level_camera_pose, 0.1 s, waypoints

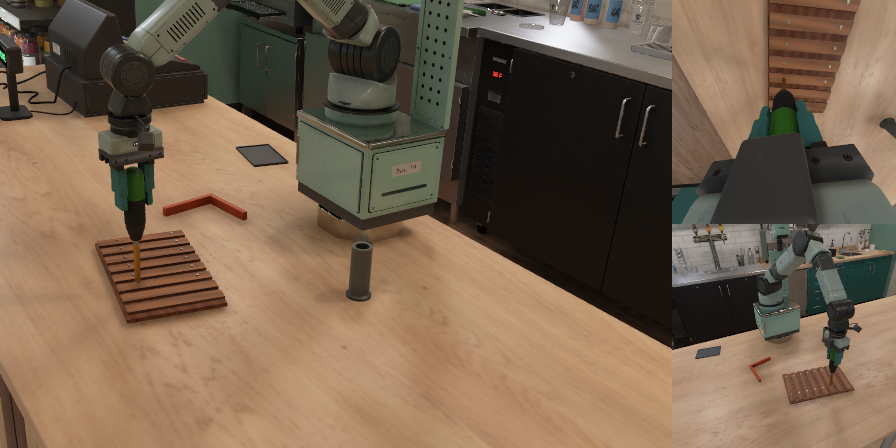R -316 549 1272, 0 100 0, 77 0 64, 36. Camera 736, 2 41 91, 100 -6 0
R421637568500600500577500564036

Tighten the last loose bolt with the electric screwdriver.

R421638568500600500577500564026
